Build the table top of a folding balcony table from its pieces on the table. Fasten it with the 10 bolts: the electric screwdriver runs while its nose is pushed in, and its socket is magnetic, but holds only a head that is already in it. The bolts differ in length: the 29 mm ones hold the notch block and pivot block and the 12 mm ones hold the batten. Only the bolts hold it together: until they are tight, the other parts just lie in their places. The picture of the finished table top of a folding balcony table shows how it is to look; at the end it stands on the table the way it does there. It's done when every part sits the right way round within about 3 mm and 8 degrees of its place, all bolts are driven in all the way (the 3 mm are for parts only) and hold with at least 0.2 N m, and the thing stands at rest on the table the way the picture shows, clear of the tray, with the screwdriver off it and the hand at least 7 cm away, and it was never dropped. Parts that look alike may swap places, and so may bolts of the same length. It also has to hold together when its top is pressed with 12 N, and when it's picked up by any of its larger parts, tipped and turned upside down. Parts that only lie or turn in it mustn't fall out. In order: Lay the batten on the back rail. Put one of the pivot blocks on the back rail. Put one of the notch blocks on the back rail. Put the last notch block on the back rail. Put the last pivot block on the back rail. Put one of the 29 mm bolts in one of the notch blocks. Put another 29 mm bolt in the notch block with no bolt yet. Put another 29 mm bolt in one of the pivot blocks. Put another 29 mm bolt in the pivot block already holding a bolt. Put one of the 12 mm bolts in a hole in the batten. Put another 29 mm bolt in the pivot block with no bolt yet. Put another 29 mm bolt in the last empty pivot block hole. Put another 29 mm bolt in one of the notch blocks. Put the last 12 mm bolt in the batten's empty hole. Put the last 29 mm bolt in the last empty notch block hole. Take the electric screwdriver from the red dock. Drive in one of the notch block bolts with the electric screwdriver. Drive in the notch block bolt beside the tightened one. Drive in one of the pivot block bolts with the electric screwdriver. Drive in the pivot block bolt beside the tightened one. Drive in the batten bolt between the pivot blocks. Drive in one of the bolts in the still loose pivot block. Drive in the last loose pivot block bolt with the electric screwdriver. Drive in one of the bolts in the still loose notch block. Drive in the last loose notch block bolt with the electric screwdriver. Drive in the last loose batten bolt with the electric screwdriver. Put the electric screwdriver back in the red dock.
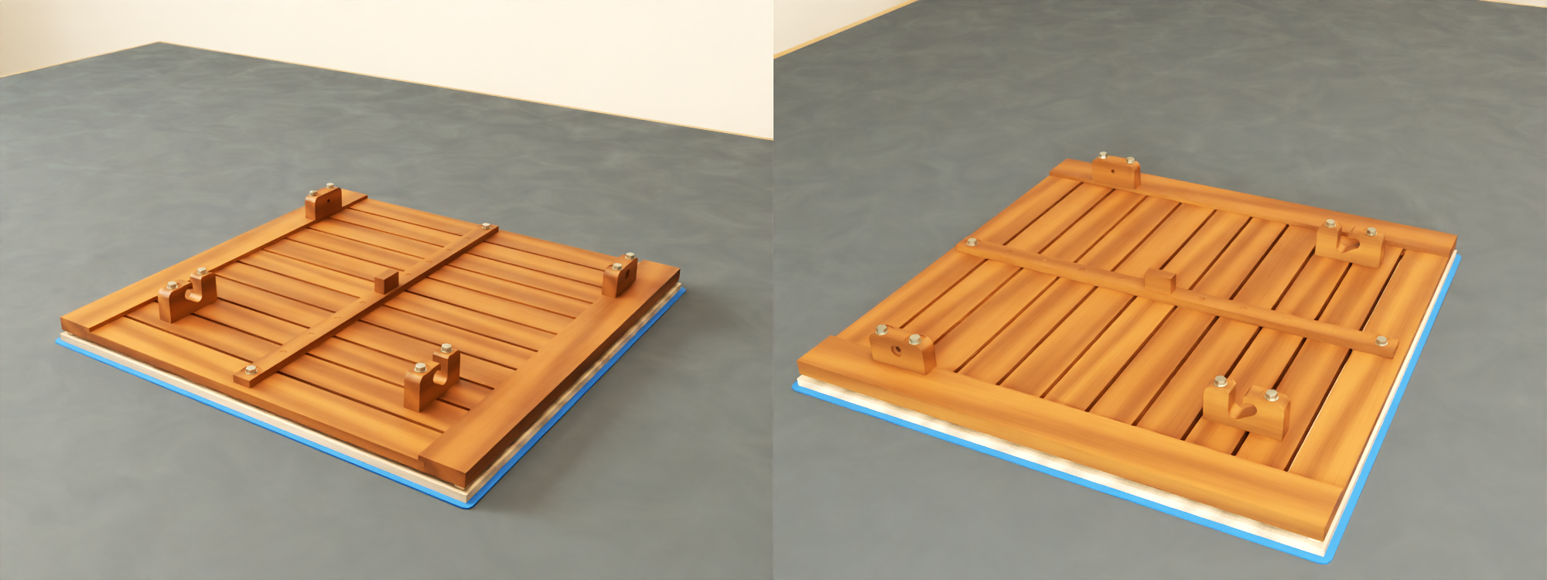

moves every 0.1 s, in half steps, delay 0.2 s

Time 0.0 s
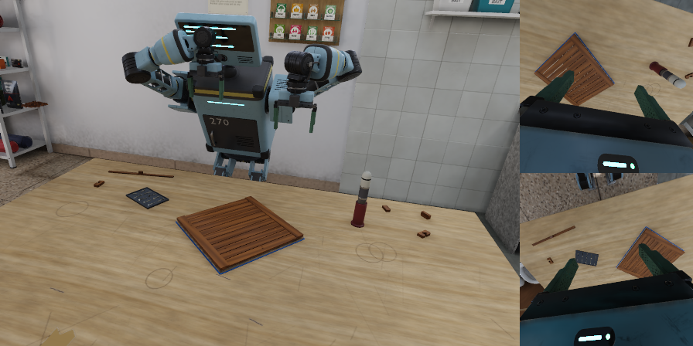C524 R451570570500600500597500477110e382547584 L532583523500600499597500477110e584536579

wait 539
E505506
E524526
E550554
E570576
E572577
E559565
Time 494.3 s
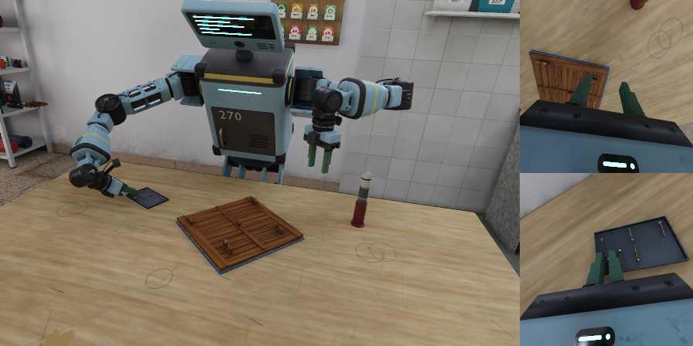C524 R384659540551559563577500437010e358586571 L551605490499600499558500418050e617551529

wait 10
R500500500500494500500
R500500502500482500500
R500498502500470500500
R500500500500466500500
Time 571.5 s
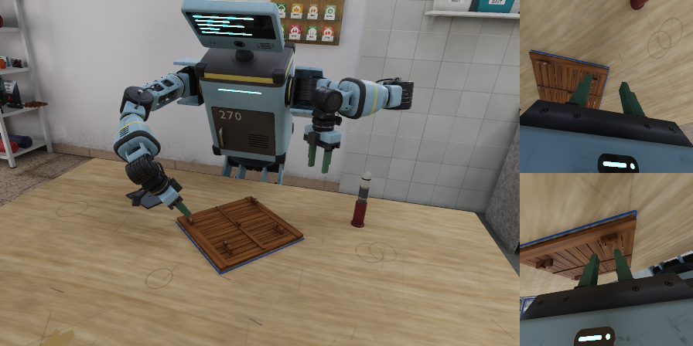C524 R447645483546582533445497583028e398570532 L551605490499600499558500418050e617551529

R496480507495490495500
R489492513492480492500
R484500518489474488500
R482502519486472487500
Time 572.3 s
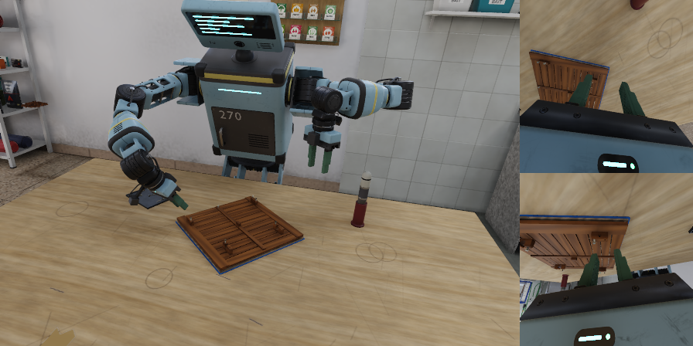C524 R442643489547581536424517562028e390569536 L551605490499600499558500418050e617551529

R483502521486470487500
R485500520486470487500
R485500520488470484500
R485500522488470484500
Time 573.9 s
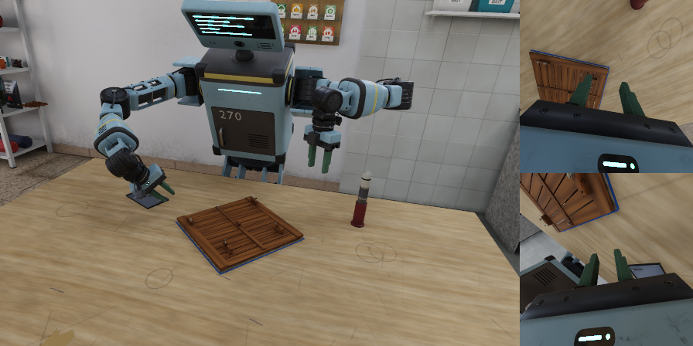C524 R426644507549575544430564469028e372575549 L551605490499600499558500418050e617551529

R484502517487472481500
R484502517487472481500
R482500519485472483500
R483500521485472483500
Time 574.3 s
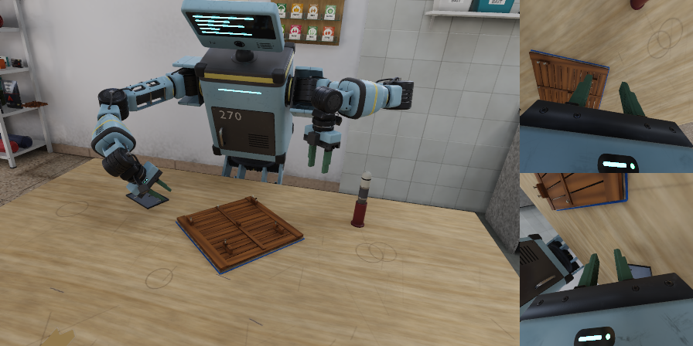C524 R423644511550573547448568449028e369576552 L551605490499600499558500418050e617551529

R483502521485474481500
R483502521487474481500
R481502521487474481500e487500516
R483502521485474481500
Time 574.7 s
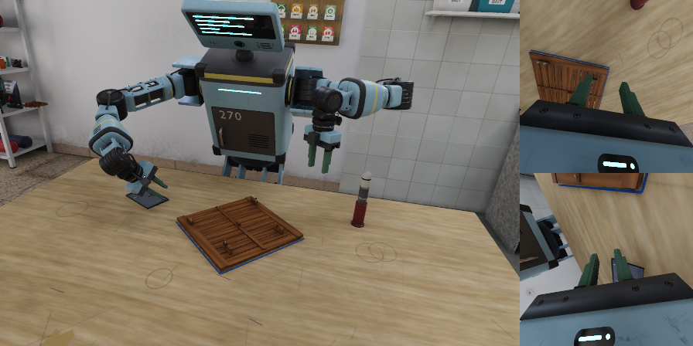C524 R419644516550572549470567432028e366578556 L551605490499600499558500418050e617551529

R485502520485474481500
R485504520487472481500
R483504521487474481500
R483506521484474479500
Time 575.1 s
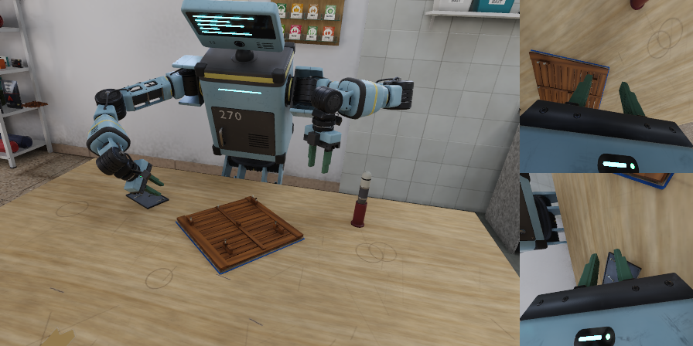C524 R415645521550570551495562421028e363579559 L551605490499600499558500418050e617551529

R485504520484474479500
R483502521485474481500
R483500521484474479500
R482500519486474479500
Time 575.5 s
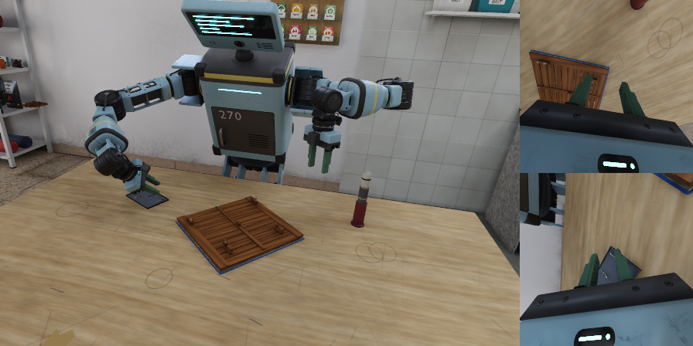C524 R411646525550568553520551416028e361580564 L551605490499600499558500418050e617551529

R482502519486476479500
R484500518484476479500
R483500521484474479500
R482500519486474479500
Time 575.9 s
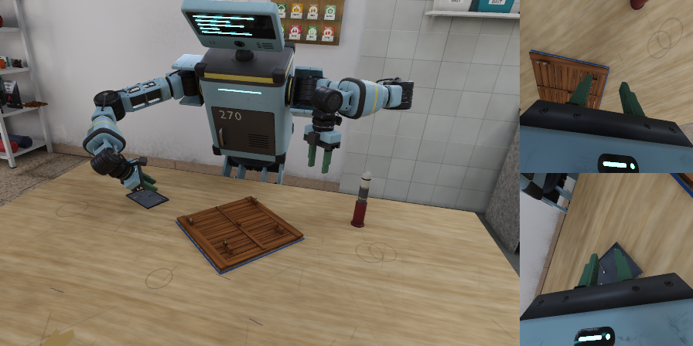C524 R408646529551566555540538417028e359581566 L551605490499600499558500418050e617551529

R482500519486476479500
R483500521486476479500
R483502521486476479500
R483504521484478479500e491496515
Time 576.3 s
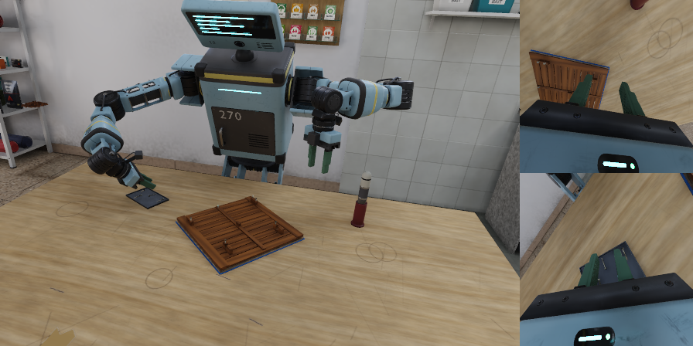C524 R403646534551564558563518424028e357582571 L551605490499600499558500418050e617551529

R484506518487480483500
R487510514490484486500
R492516508494490491500
R495518503
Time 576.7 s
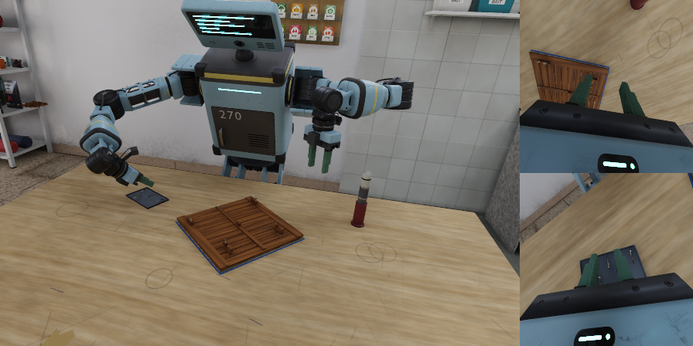C524 R400647538551563559575502434028e356582574 L551605490499600499558500418050e617551529

R498514500500498500500
hold
hold
hold
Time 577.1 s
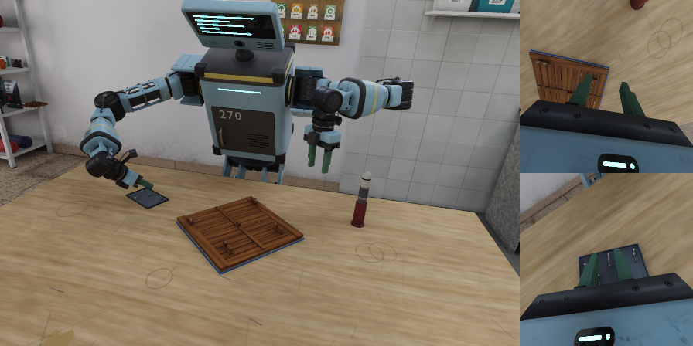C524 R399650538550563560576500435028e356584574 L551605490499600499558500418050e617551529

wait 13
R500502500500500500493
R500512500
R500524502500500500485
R499534502
R499538502
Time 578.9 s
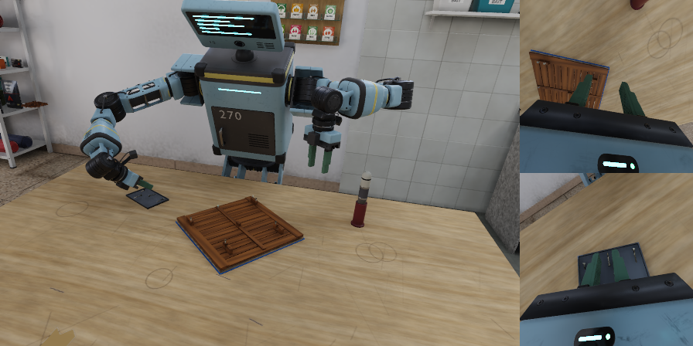C524 R399653538550563560576500435012e357585573 L551605490499600499558500418050e617551529

R500532502
R502522500
R500512500
R500504500500500500503
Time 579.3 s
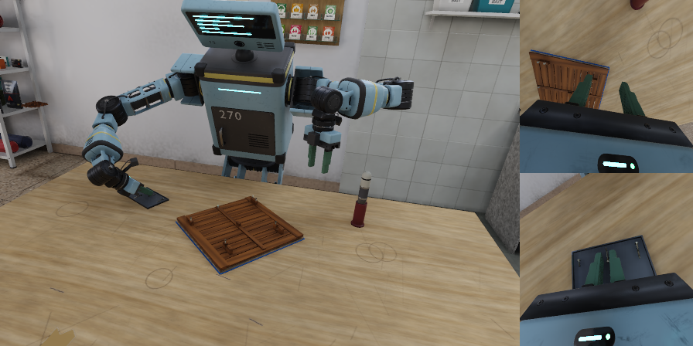C524 R399659538550563560576500435012e358588572 L551605490499600499558500418050e617551529

hold
R500500500500500500487
hold
hold
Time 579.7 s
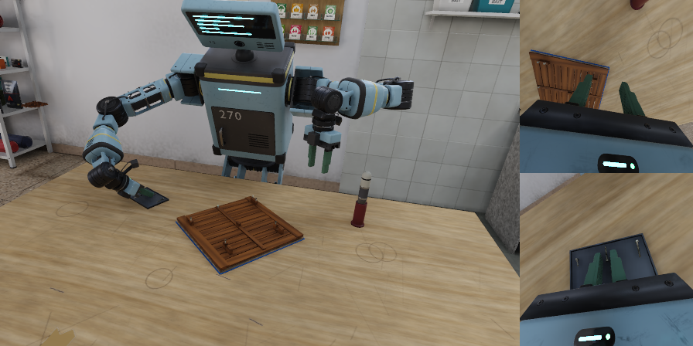C524 R399660538550563560576500435015e359588572 L551605490499600499558500418050e617551529

hold
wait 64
R500492498
R501480498
R508472492491498498500
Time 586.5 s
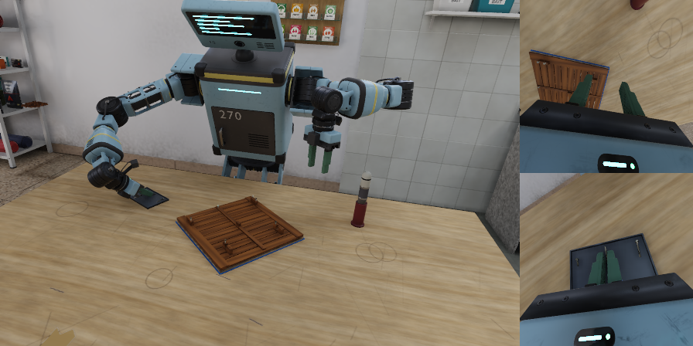C524 R399659538550563560576500435006e358588572 L551605490499600499558500418050e617551529

R516472483481496497500
R525480477474492496500
R530490472468492496500
R533494469466492494500
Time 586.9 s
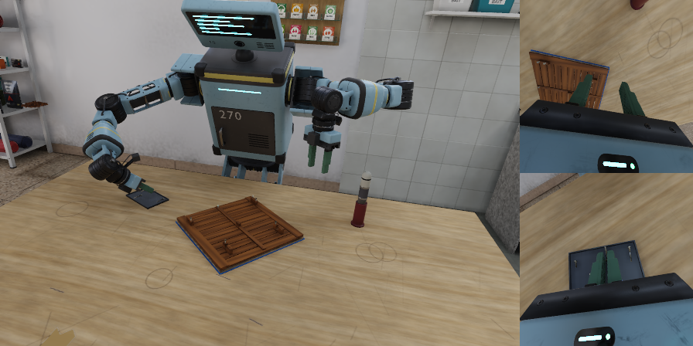C524 R403654535549569553578491439006e356585574 L551605490499600499558500418050e617551529

R533494469466490494500
R533494469466490496500e494488501
R533492467464490497500
R533492467465488499500
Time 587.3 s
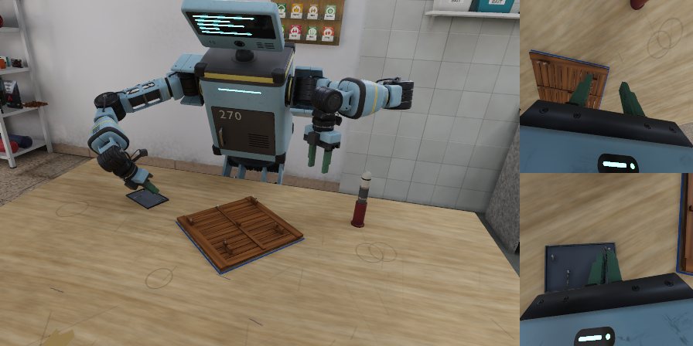C524 R409653529549578540582475448006e356584575 L551605490499600499558500418050e617551529

R533492469465488501500
R533496469466488502500
R531494467466488502500
R533492467468486502500
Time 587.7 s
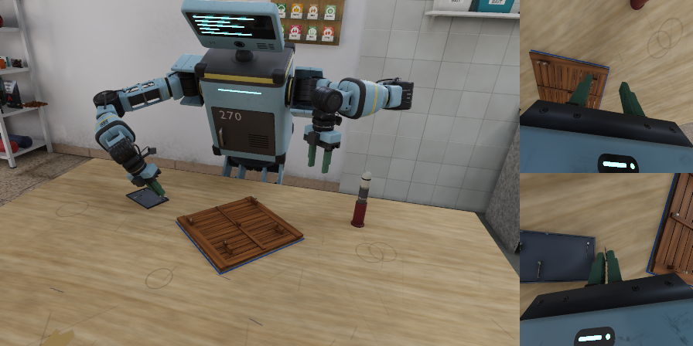C524 R417651521546587520586462466006e355583575 L551605490499600499558500418050e617551529

R533494467468486504500
R533494467467486506500
R531492467467486506500
R531490467467486508500
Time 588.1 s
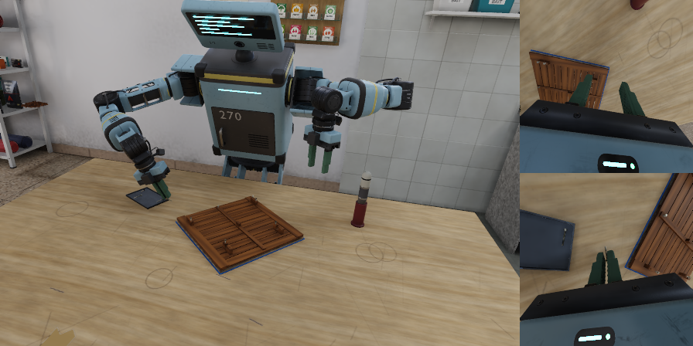C524 R424650513542591502590459485006e356583573 L551605490499600499558500418050e617551529

R531492467468488510500
R531490466468486510500
R529488466470486512500
R529488466470486514500e515494476
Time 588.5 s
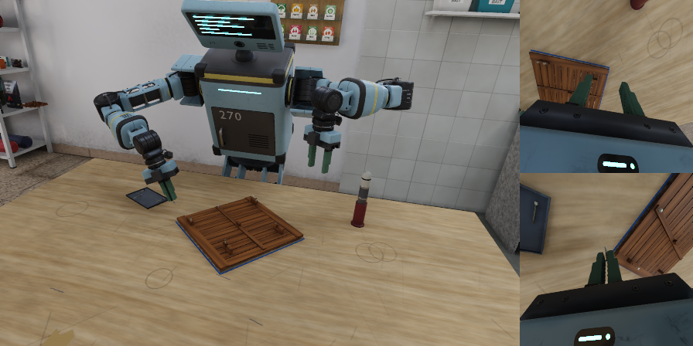C524 R431648506536592483593464505006e358583569 L551605490499600499558500418050e617551529

R531488466468486514500
R531488466469486516500
R530492470471488518500
R530490470471488518500
